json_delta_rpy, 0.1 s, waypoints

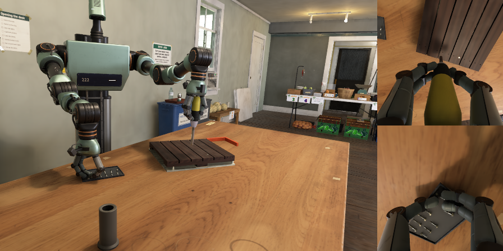R 666 -149 766, 0 0 -100, -75 -66 0, 4, tips 0 -11 129, 12 10 131, -12 10 131. L 689 256 977, -3 -4 -100, -14 99 -4, 23, tips 0 25 145, 12 -13 146, -12 -17 146. Base. Camera 1604 -287 1168, -85 48 -21, 48 87 5

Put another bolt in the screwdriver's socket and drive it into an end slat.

{"right": {"position": {"x": 0.3, "y": 0.4, "z": -3.5}, "rotation": {"roll": -0.1, "pitch": 0.1, "yaw": -0.4}, "grip": 0.00, "thumb": {"thumb_x": 0.0, "thumb_y": 3.7, "thumb_z": -1.0}, "index": {"index_x": 0.0, "index_y": -3.7, "index_z": -1.3}, "middle": {"middle_x": 0.0, "middle_y": -5.0, "middle_z": 0.0}}, "left": {"position": {"x": -0.2, "y": -0.2, "z": 1.1}, "rotation": {"roll": 0.0, "pitch": -0.9, "yaw": -0.1}, "grip": 0.07, "thumb": {"thumb_x": 0.0, "thumb_y": -22.5, "thumb_z": -8.6}, "index": {"index_x": 0.0, "index_y": 15.6, "index_z": -7.0}, "middle": {"middle_x": 0.0, "middle_y": 16.9, "middle_z": -7.0}}, "base": {"forward": -0.3, "left": -0.1, "turn_left": -0.1}}
